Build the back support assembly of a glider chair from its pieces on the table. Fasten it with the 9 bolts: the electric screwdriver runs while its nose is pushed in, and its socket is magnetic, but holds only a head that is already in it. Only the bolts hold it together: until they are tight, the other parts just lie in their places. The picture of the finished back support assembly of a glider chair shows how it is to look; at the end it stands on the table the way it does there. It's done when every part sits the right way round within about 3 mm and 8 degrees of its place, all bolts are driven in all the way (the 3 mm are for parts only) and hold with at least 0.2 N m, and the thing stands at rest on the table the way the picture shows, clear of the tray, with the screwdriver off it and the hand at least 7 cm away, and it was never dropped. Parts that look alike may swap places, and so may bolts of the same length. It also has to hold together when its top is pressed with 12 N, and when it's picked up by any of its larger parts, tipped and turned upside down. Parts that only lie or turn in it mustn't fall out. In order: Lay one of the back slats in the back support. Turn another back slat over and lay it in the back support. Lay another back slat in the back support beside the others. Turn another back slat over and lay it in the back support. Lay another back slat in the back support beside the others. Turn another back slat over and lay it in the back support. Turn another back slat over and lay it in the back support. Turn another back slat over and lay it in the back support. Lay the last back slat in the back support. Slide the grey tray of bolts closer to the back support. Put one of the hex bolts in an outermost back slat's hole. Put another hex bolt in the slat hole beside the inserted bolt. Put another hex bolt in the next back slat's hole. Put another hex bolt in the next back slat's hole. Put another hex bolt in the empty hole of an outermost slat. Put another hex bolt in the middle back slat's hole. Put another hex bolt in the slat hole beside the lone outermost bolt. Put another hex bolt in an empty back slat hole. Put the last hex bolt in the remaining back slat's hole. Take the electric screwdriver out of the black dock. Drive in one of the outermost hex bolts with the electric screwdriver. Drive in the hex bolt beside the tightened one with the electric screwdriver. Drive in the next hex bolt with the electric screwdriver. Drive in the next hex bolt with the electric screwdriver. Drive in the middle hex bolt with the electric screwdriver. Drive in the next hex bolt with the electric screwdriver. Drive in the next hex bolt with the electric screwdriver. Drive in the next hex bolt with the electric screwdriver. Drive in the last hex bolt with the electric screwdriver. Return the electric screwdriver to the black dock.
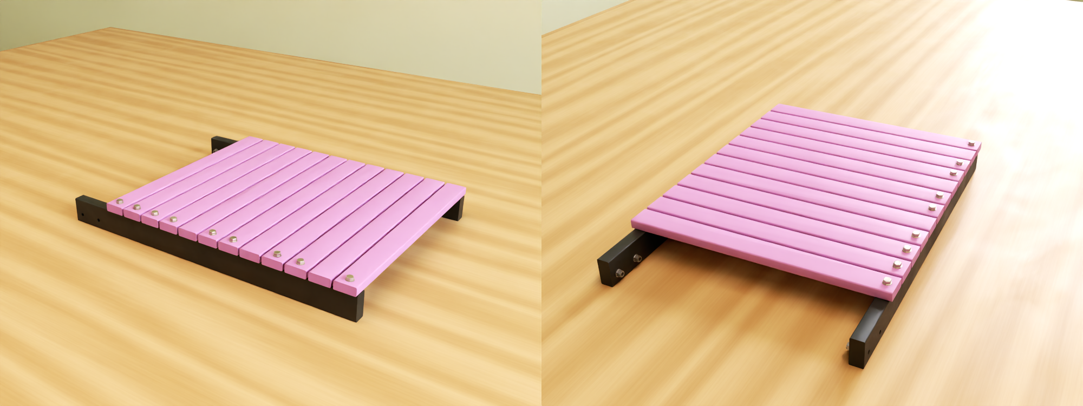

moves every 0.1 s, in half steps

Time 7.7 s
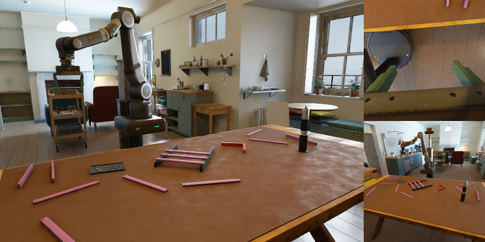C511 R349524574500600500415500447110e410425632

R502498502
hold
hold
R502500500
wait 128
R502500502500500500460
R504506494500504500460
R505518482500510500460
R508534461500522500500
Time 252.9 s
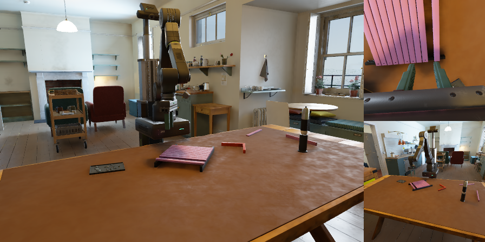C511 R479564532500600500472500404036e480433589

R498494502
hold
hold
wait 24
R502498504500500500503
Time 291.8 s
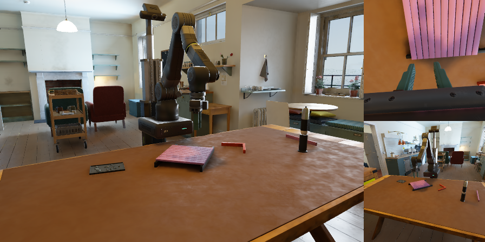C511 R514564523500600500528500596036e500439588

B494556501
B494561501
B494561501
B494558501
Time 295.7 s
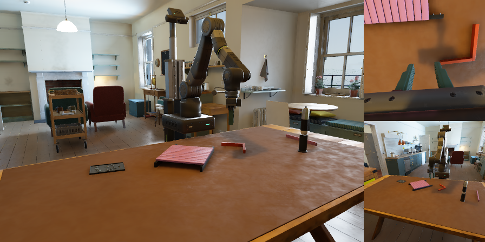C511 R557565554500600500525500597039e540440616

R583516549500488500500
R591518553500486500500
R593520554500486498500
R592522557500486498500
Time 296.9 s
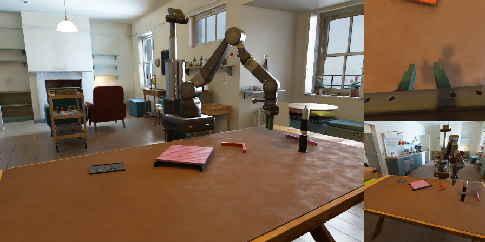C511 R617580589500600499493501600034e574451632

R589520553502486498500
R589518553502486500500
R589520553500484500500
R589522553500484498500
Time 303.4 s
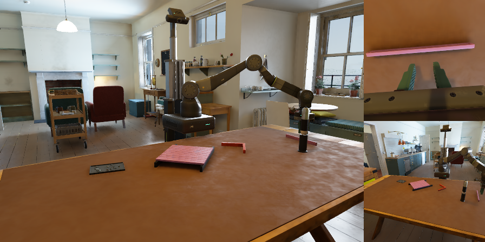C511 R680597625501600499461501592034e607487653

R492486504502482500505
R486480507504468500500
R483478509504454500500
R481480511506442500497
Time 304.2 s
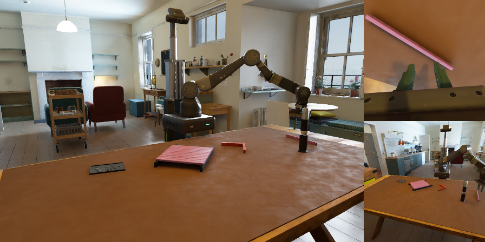C511 R674591629500600507409497542037e603479653

R479504513508430498500
R479508511510430497500
R479512513510432497500
R481516511510440497500
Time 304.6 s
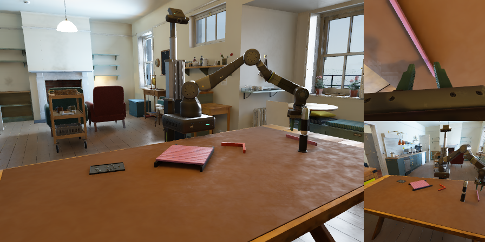C511 R670593631497599512400498491037e603479652

R483518511508450498500
R486516507506464498500
R490514505506476498500
R492508502504486498500
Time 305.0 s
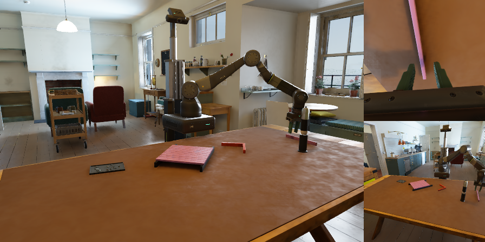C511 R668597633494599516407500463037e604481652

R496502502
hold
hold
hold
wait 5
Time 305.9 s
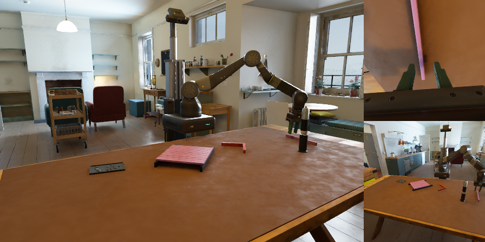C511 R668597633494599516408501461037e604481652

R498498496
R503500484498500500500
R510502469494500498500
R517508451484500493500
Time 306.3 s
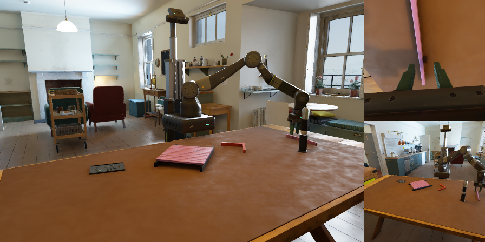C511 R669598628495599513408500461037e605482650

R518514439477500489500
R513520451479500491500
R506522470486500495500
R497516486
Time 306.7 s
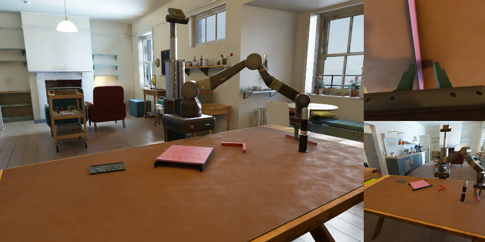C511 R672602619500600500408500461037e606485649

R488506493
R484498495
R486496497
R500500502
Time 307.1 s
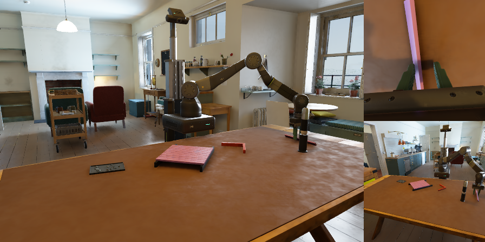C511 R670603618500600500408500461037e605484648

R510506505
R510512505
R502512502
R498506500
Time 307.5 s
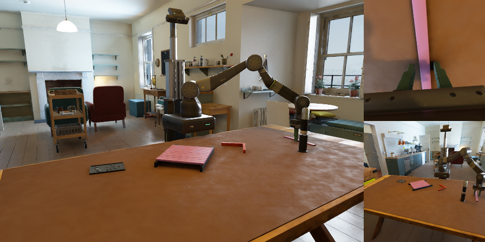C511 R672605619500600500408500461037e607487649

R498500500
R498498500500500498484
hold
hold
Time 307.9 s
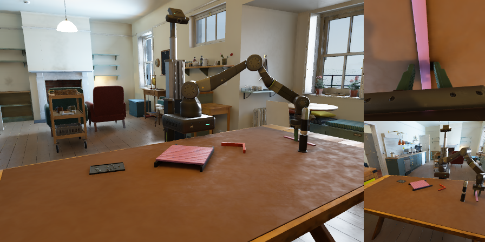C511 R672606619501600500408501461037e606487649

hold
hold
hold
R498498500500500500480
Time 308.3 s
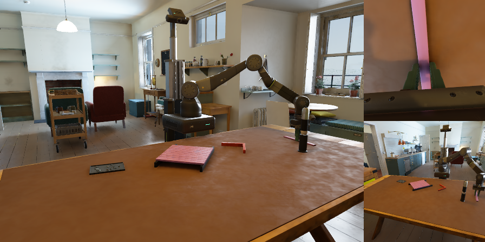C511 R672606619501600500408501461019e606487649

hold
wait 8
R496496500
R486488501
R472478500
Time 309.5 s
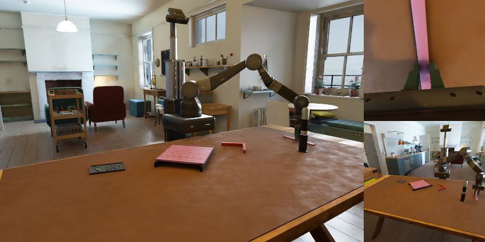C511 R670604619501600500408501461019e606486649

R448474495500498500500
R427478488500494502500
R411480481500490502500
R402480478500488504500
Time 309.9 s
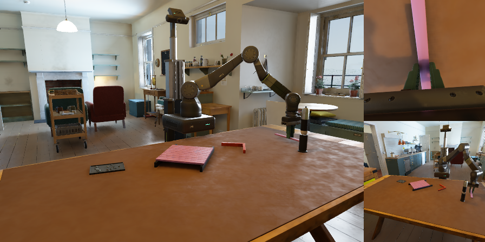C511 R654600616500600500410500456019e600475647

R396480472500488504500
R394482468500486504500
R394486466502486504500
R396490464502488504500
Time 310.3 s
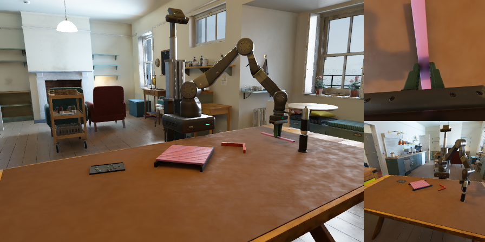C511 R632597609498600501415498447019e591464641

R400490462500488502500
R402490462500488502500
R402488462500488502500
R399490460500488504500
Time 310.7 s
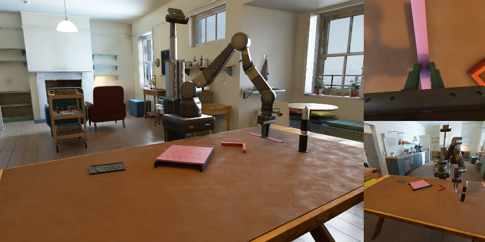C511 R611595600496600501420498440019e582457634

R399490458502488504500
R399492458502490502500
R401492456500490502500
R403490456500488504500
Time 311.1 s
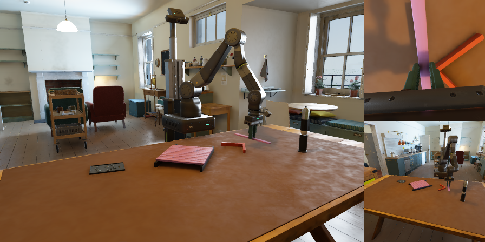C511 R590594591495600502426497433019e572453626

R403490454500488504500
R401492454500488502500
R401496454500488502500
R403496452500490502500
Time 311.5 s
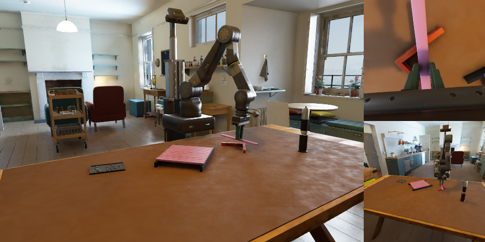C511 R569593581493600502432497427019e562450617

R405494452502490504500
R407492450502488504500
R407492448500488504500
R407492446500488502500
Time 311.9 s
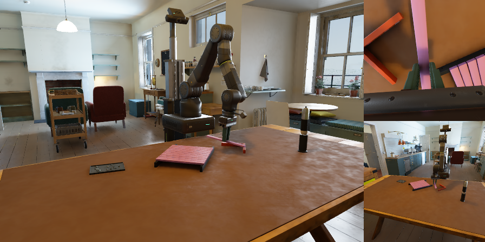C511 R549591569491600503439496421019e550449608

R407494446500488502500
R409494445500488502500
R411496445502490504500
R412498443502490504500
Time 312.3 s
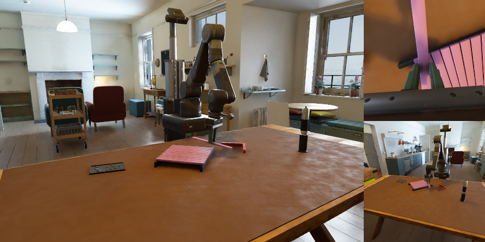C511 R529590557489599504445497416019e537450600

R412498441500488504500
R412496441500488502500
R412494441502488502500
R412494439502488504500
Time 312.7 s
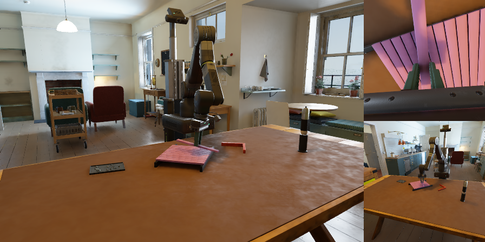C511 R510590544487599504453498412019e525454593

R414494439502486504500
R414496439502486502500
R416496437500486502500
R420496435500486504500
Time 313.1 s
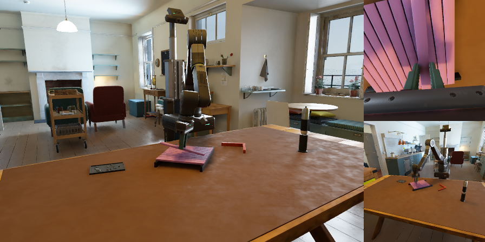C511 R492589530485599504463498407019e515459586

R426496434502486504500
R432496438502488502500
R445498447500490502500
R458500461500492502500
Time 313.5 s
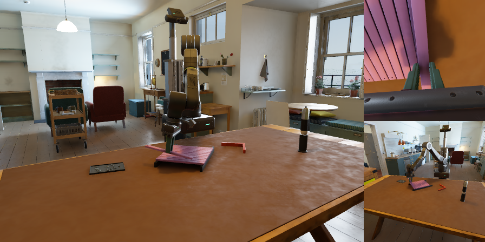C511 R478589517484599505471500404019e507467580

R474502472
R485504483
R494500492
hold
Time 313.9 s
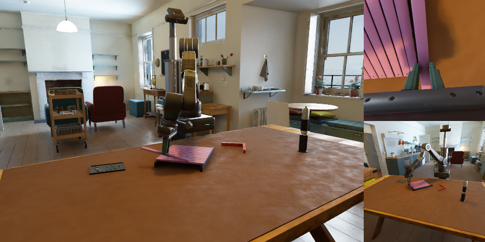C511 R475590514483598505472500404019e504471578

hold
hold
hold
R500498502
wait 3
R512500499
R526502496498500498500
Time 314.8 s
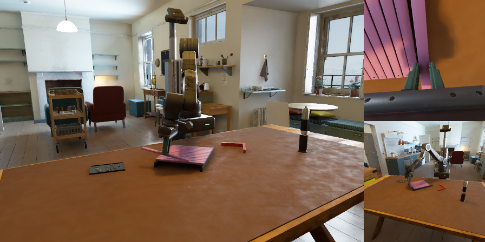C511 R477590513483598504472500404019e505471578

R544508495497500490500
R558514494495500480500
R556518495493500478500
R544520497493500480500
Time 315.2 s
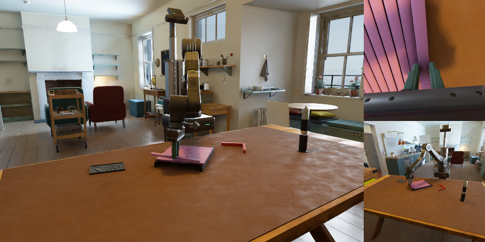C511 R487594512496600501472499404019e507472577

R524520499495500486500
R508516500
R502512502
R502512502
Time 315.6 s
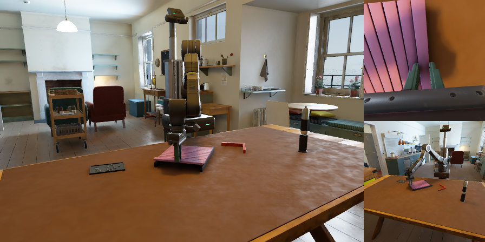C511 R490598512500600499472499404019e507474576

hold
hold
hold
hold
R500498502
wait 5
R502498502
hold
hold
